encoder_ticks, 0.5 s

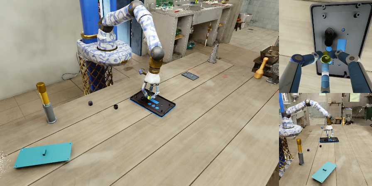R joints -8 58 -24 73 16 51 -82, 632 -88 67, 0 -13 -99, 39 91 -12, 19, tips 0 -16 146, 15 9 146, -17 9 146. Torso joints 531. Base. Camera 1226 -725 679, -60 56 -57, 66 75 4
1955,2707,1777,2882,2232,2629,1117,19,0,-16,146,15,9,146,-17,9,146,531,0,0,2048

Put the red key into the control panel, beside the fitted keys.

1954,2715,1778,2866,2230,2632,1121,4,0,-8,142,4,3,141,-5,3,141,531,0,0,2048
